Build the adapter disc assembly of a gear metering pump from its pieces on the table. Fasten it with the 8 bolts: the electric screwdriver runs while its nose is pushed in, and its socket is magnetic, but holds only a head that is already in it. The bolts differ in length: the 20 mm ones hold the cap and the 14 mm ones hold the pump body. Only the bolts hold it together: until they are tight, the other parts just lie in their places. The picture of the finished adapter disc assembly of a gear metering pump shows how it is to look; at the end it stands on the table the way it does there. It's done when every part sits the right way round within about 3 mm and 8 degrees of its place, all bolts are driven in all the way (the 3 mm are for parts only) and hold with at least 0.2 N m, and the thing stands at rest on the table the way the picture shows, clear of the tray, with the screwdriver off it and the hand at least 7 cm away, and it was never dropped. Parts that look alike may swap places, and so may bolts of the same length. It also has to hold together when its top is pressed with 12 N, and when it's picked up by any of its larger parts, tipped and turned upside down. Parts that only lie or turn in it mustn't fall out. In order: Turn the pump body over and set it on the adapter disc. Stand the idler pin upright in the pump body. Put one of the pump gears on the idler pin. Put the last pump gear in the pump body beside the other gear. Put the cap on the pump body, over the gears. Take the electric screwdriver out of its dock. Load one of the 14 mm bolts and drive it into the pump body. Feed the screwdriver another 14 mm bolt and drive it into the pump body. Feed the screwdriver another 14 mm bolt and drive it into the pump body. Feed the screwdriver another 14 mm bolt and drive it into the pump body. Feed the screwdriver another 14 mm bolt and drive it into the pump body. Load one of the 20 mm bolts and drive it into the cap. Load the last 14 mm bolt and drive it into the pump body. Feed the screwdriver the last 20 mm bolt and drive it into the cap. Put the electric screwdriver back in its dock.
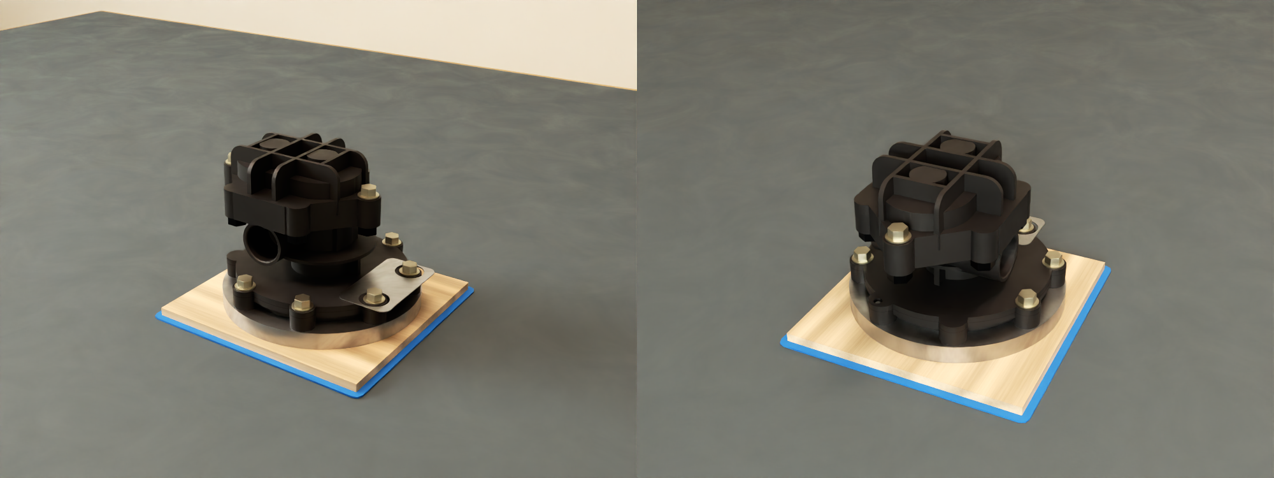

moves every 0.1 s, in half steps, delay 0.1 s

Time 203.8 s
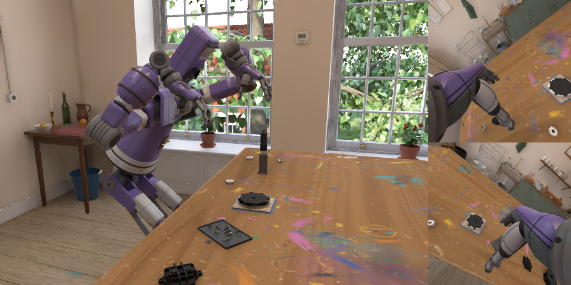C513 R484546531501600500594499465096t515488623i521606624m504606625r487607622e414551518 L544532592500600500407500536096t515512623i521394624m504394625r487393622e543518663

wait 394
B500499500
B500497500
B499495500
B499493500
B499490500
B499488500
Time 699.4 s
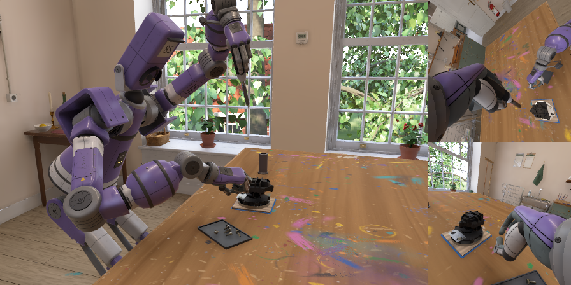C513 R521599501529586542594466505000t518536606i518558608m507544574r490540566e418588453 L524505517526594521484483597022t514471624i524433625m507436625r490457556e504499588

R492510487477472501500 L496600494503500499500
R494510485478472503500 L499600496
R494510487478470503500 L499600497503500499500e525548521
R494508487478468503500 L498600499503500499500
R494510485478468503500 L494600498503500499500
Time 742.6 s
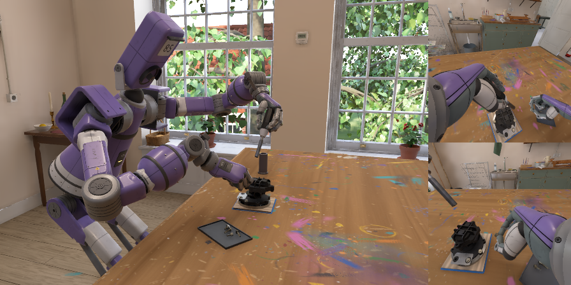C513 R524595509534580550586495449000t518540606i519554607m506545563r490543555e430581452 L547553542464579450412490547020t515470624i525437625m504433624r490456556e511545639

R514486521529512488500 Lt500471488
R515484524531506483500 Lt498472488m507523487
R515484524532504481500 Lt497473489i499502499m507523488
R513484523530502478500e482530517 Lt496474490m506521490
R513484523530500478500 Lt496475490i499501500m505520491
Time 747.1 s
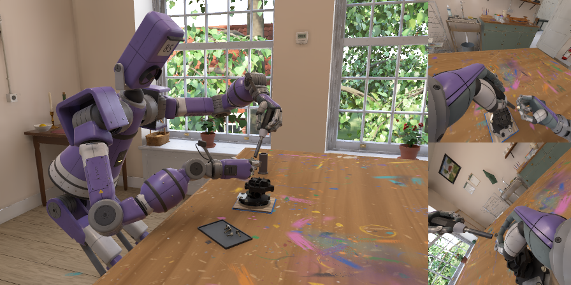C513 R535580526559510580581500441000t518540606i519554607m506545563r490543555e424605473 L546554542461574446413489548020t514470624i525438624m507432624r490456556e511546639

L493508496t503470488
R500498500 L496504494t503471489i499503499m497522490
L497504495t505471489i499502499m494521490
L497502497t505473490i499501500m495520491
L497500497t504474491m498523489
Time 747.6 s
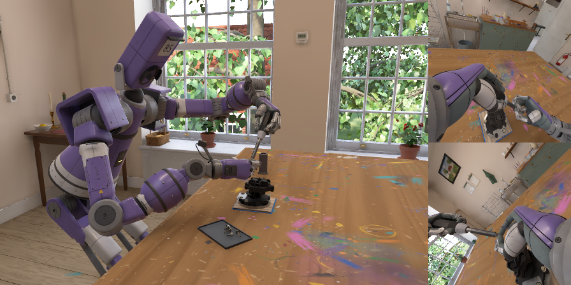C513 R535580526559510580581500441000t517540606i519554607m506545563r490543555e424605473 L545555541459570442413488548020t514470624i524438625m507432624r490456556e510549641

Rt501504499 L496496494503500499500t503473490i499505499m498525488
L493492489506500496500m497525487
L487486483514502490500m497524488
L482482477522502484500t501473490i500504499m499522489
L481482475522506478500i500503499
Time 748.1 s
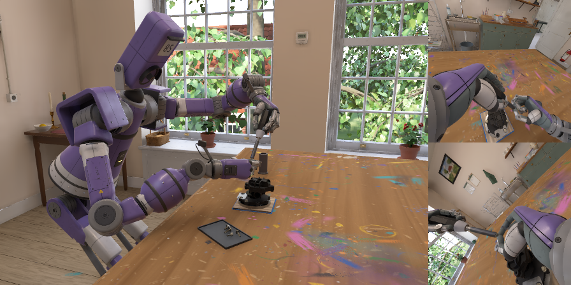C513 R535580526559510580581500441000t517540606i519554607m506545563r490543555e424605473 L543553538462576448413489547020t517470624i524438625m503435624r490456556e511547639

Ri501494495 L482484477518512477500t498474490i499504499m503522489
L486490485509522480500i499503499m499520491
L492496493499530483500
L496500499493534483500t501472490i499502499m495519491e498508506
Re502494494 L498500499490534484500m496521490
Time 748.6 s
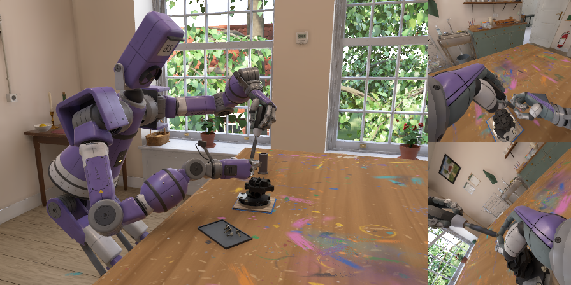C513 R535580526559510580581500441000t517539606i519554607m506545563r490543555e424605473 L540551535470587461422501562021t515472624i524438625m508434624r490456556e514543633

L498498499492534485500m497523488
Ri501494496 L498498499492534485500t502470489i500504499
L498502499492534487500t501470488i499506498m502524487
L498500499492536487500t498471488
L496500499492536485500
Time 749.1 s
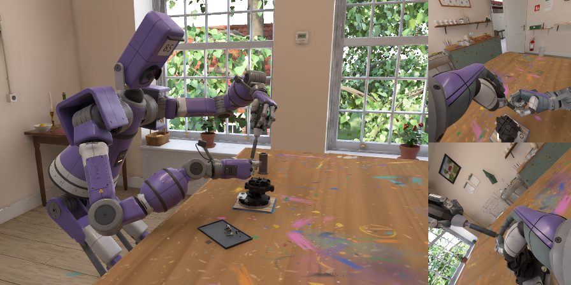C513 R535580526559510580581500441000t517539606i519554607m506545563r490543555e424604472 L540551535470588463446516583017t519468624i524439625m500435623r490456555e514546633

L496500499492536485500t495473489i499504499
L498500499494536485500t494473488m505524488
L499500497494536487500
L499500497494536487500t493473489m504522490
L498500499494536485500t494473489i499503499m503521490
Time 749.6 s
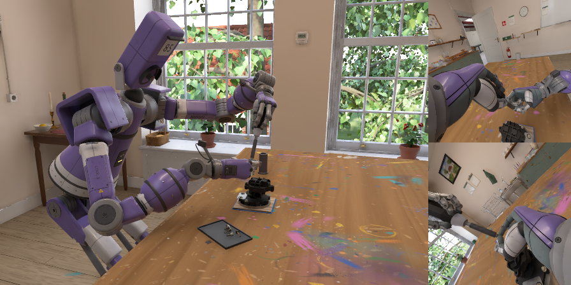C513 R535580526559510580581500441000t517539606i519554607m506545563r490543555e424604472 L539550535471590467480528594018t518469624i524439625m502434624r490456556e515550628

L498500499492534485500t494473489i500502499
Rt502505497 L498500499492536487500t494474489m505523488
L498500499494536487500i499501500m501521491
L499502497496532488500i499500500
L497500495502510492500t496473489i499501500m504525487
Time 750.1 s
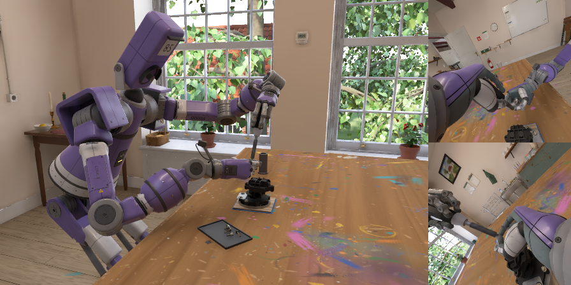C513 R535580526559510580581500441000t517539606i519554607m506545563r490543555e424604472 L539550535472591471515534593018t515469624i524439625m502433624r490456556e517551620

L494498492511484499500i499502499m502523489e498486512
Ri501495497 L494494492514470502500m502522489
L494496492513466504500t497473490m502521490
L494498492513464504500m501522490
L496496494511466504500t501472489m497523489
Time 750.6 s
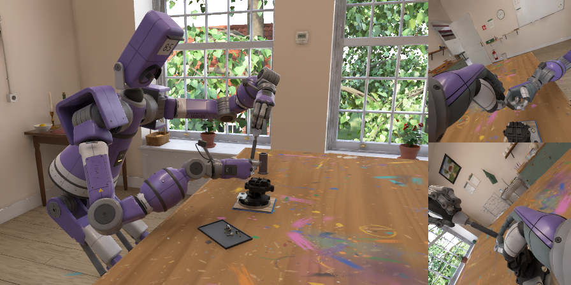C513 R535580526559510580581499441000t518539606i519554607m506545563r490543555e424604472 L538550533475594476498524597020t510471624i524439624m508433624r490456556e517548621

L497494497506478502500i500501500m497524488
L500494500t503472490
L502494501500498500500t503470489i500503500m499526487
L502494501t504470488m498525487
L501494503t504471489i499502500m498523489
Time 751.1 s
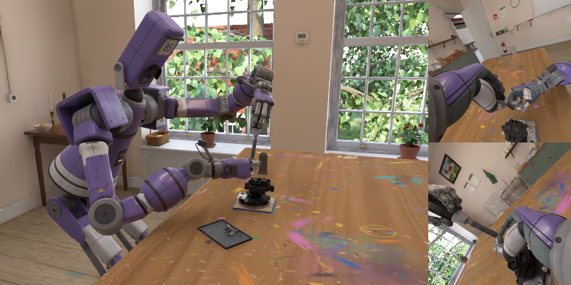C513 R535580526559510580581499441000t519539606i519554607m506545563r490543555e424604472 L537549532477594477484520597020t511471624i524439625m509433624r490456556e517546623

Lt504472490i499500500m495520491
Lt505474491i500499500m493519492
Rt499505497 L500496500t506476492m495518492
Lt504477492i500501499m498520491
Lm499522489
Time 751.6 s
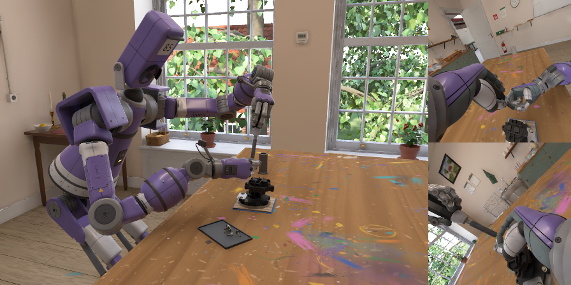C513 R535580526559510580581499441000t519539606i519554607m506545563r490543555e424604472 L538549533477594476485520597021t514471624i524437625m506433625r490456556e517546623

Lt501476491i499503499m499523489
Lt501472489i499505499m500524488
Lt501470488i499506499m499524488
Lt501469488i499505499
Lt502469488i499503499m494520490
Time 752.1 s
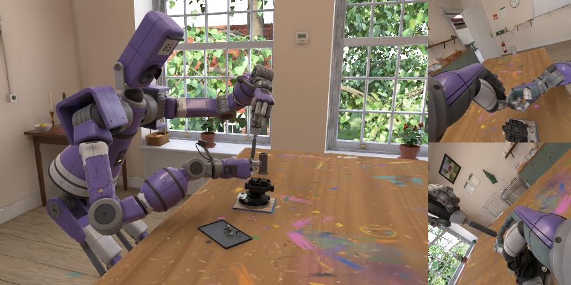C513 R535580526559510580581500441000t518539606i519554607m506545563r490543555e424604472 L538549533477594476485520597021t514472625i524439625m508434624r490456556e517546623

L500498500t502471489i500502499m500522488
Lt501473490m502522489
Rt500505498 Lt500474490
Lt499473490m499519491
Lt499474490i499502499
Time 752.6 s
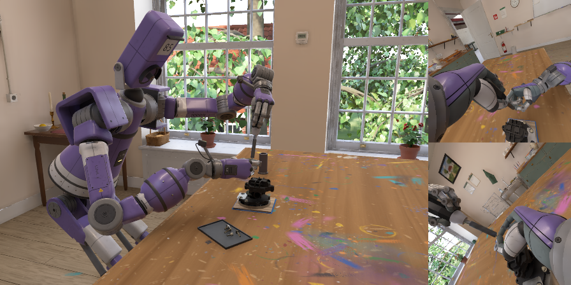C513 R535580526559510580581500441000t518539606i519554607m506545563r490543555e424604472 L538549533477594476485520597020t516471625i525438625m508434624r490456556e517546623

Li499501500
Lt500474491m498521490
Lt500473490i499503500m498523489
Li499503499
Lm502522489
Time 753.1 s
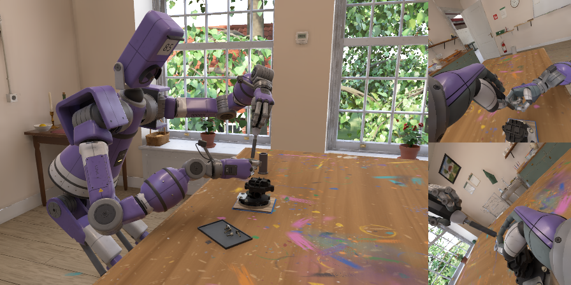C513 R535580526559510580581500441000t518539606i519554607m506545563r490543555e424604472 L537549532477594476485520597019t516470624i524438625m502434624r490456556e517546623

Rt500502499i501497498 Lt497476491m505521489
Rt500499500i500501500 Lt496476491m504520490
Lm499519491
Rt500498500i499502500 Lm499520490
Rt500498500 Lt500474490i500502499m499522489
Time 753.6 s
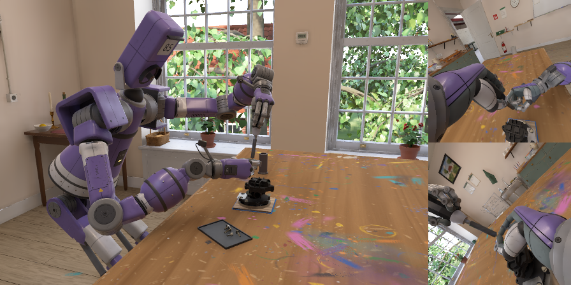C513 R535580526559510580581500441000t518539606i519555607m506545563r490543555e424604472 L538549533477594476485520597020t514471624i524438625m506433624r490456556e517546623

Ri500502500 Lm499523488
R500500500t500499500m500499505r500498505 Lm498522489
Rt500499500m500498507r500499505 Lt501472490m498523489
R496508494i500501500m500498507r500499505 L496492507499500497500t501470488i499504499m500524487
R490522484499500502500r500499506 L490484518498500493500t501469487m499525487
